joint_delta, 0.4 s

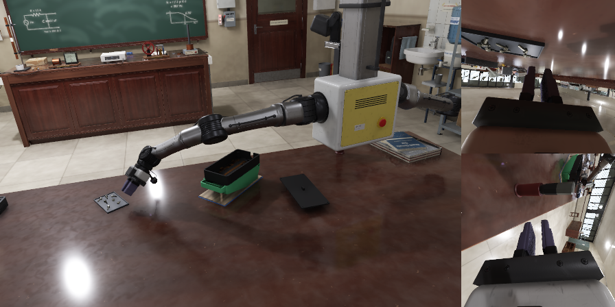R joints -25 72 22 133 131 -74 -161, 276 -289 182, -17 85 -50, -10 49 87, 15. L joints 76 88 -113 49 59 -54 -83, 222 958 64, -25 71 -66, -94 -33 1, 14. Torso joints 242. Base. Camera -1137 986 779, 86 -32 -41, -37 -93 -6

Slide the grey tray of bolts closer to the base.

L406431467368633588464500 B500500500
